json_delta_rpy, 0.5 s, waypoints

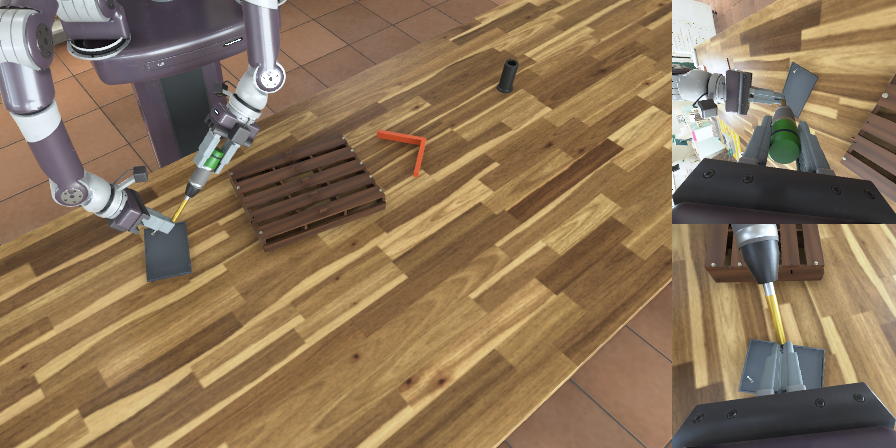R 370 -223 86, 11 60 -79, 99 -1 14, 2. L 355 -97 195, 6 -70 -71, 10 71 -70, 33. Base. Camera 1205 -315 1022, -54 34 -77, 52 85 1

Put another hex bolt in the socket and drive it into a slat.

{"right": {"position": {"x": -0.6, "y": 2.4, "z": 1.0}, "rotation": {"roll": 0.6, "pitch": 0.1, "yaw": 0.2}, "grip": 0.00}, "left": {"position": {"x": -0.4, "y": 2.5, "z": 1.9}, "rotation": {"roll": -0.3, "pitch": -0.1, "yaw": -0.2}, "grip": 0.00}, "base": {"forward": 0.0, "left": -0.1, "turn_left": 0.0}}
